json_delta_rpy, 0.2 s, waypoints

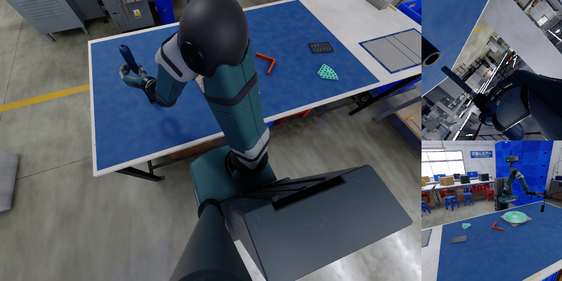R 578 299 235, 100 -6 -1, 6 100 0, 24, tips 16 28 124, 21 67 125, 4 67 125. Base. Camera -7 155 676, 34 -12 -93, -33 -95 0

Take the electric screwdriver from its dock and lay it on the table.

{"arm": {"position": {"x": -0.1, "y": -0.1, "z": 0.6}, "rotation": {"roll": 0.0, "pitch": 0.0, "yaw": 0.1}, "grip": 0.09, "thumb": {"thumb_x": 0.0, "thumb_y": 23.0, "thumb_z": -8.0}, "index": {"index_x": -0.5, "index_y": -15.4, "index_z": -4.9}, "middle": {"middle_x": -0.3, "middle_y": -9.0, "middle_z": -3.4}}}
